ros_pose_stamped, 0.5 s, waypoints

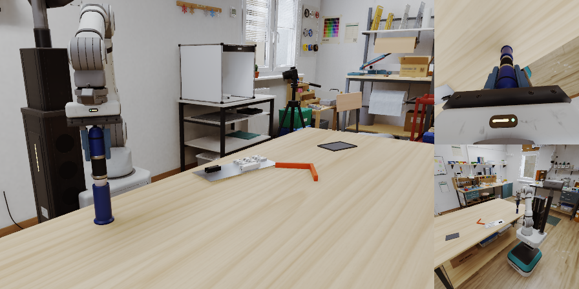R -226 -402 928, 0 0 -100, -87 49 0, 33. Base. Camera -617 -1092 1147, 74 62 -25, 64 -76 0
pose: {position: {x: -0.2256, y: -0.4018, z: 0.9284}, orientation: {x: -0.505, y: 0.863, z: -0.002, w: 0.002}}
gripper: {position: 0.0326}
base: {forward: 0.0000, left: 0.0000, turn_left: 0.000}

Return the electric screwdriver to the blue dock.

pose: {position: {x: -0.2258, y: -0.4018, z: 0.9272}, orientation: {x: -0.505, y: 0.863, z: -0.002, w: 0.002}}
gripper: {position: 0.0616}
